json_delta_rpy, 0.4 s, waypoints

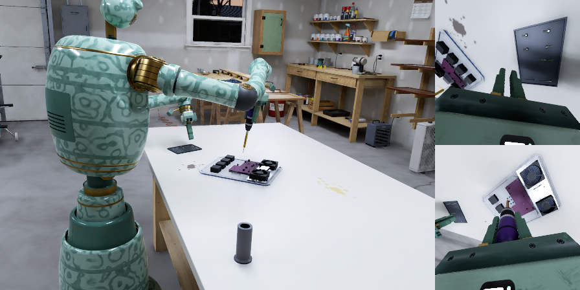R 538 -315 228, 1 17 -99, -6 -98 -17, 32. L 519 21 76, -10 -40 -91, 55 74 -38, 12. Base. Camera -716 -1223 557, 72 63 -28, 66 -75 4

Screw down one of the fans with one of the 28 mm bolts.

{"right": {"position": {"x": 12.0, "y": -45.8, "z": -8.8}, "rotation": {"roll": -7.6, "pitch": 0.6, "yaw": -0.6}, "grip": 0.00}, "left": {"position": {"x": 3.0, "y": 36.6, "z": -18.2}, "rotation": {"roll": 12.7, "pitch": -9.8, "yaw": -37.9}}, "base": {"forward": 0.0, "left": 0.2, "turn_left": 0.0}}
